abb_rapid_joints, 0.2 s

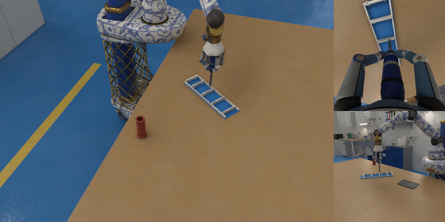R joints 35 42 -9 81 8 56 -57, 481 -357 155, 3 0 -100, 98 20 3, 20, tips 0 -17 145, 19 12 145, -12 8 146. Torso joints 524. Base. Camera 679 -1542 1056, -24 67 -71, 94 33 -1
MoveAbsJ [35.0,42.2,-8.9,80.9,8.2,55.8,-57.5], vmax, fine, tool0;
g_MoveTo 20.3;
Set_thumb [0.0,-17.4,145.2];
Set_index [19.2,12.2,145.5];
Set_middle [-11.8,8.1,145.8];
Set_torso [524.4];
Set_base [0.0,0.0,0.0];

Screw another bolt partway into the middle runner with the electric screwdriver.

MoveAbsJ [35.0,42.2,-8.9,80.8,8.2,55.9,-57.4], vmax, fine, tool0;
g_MoveTo 17.9;
Set_thumb [0.0,8.8,130.1];
Set_index [-16.8,-10.9,114.5];
Set_middle [20.3,-8.9,120.6];
Set_base [2.6,1.6,0.0];
